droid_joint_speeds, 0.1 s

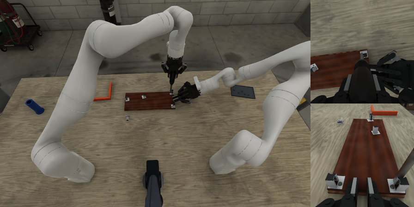R joints -44 72 -44 110 -25 34 134, 450 -166 37, -4 87 -49, 100 5 0, 13. L joints 40 53 -16 47 12 81 -43, 507 -135 183, 0 -1 -100, -15 -99 1, 28. Camera -90 -4 813, 55 -3 -84, -5 -100 0

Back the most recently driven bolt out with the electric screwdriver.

[0.00, 0.00, 0.00, 0.00, 0.00, 0.00, 0.00, 0.85, 0.00, 0.00, 0.00, 0.00, 0.00, 0.00, 0.00, 1.00]
